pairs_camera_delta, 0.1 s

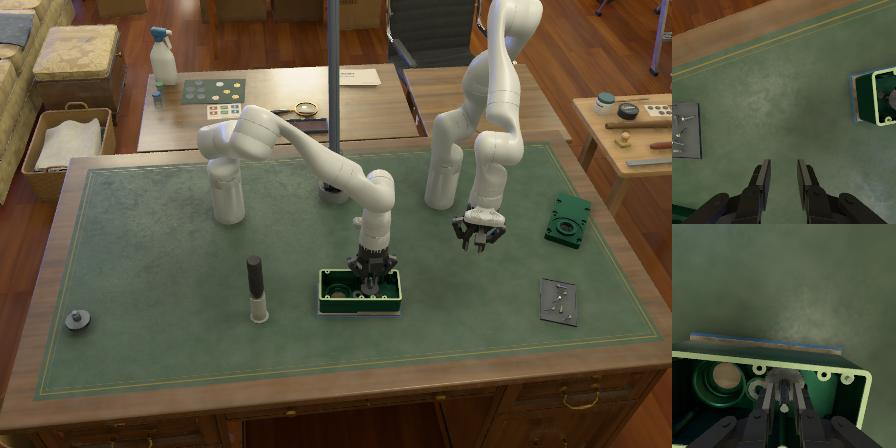R 92 142 1653, -3 70 71, 99 -7 10, 19. L 353 50 1591, -2 70 71, -98 -14 12, 28. Camera 1349, 2 -70 -71

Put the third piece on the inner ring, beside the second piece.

R: position x=+1 y=-15 z=-16 rotation rx=-0.1 ry=+0.1 rz=+0.0 | L: position x=+0 y=+0 z=+0 rotation rx=+0.0 ry=-0.1 rz=+0.1
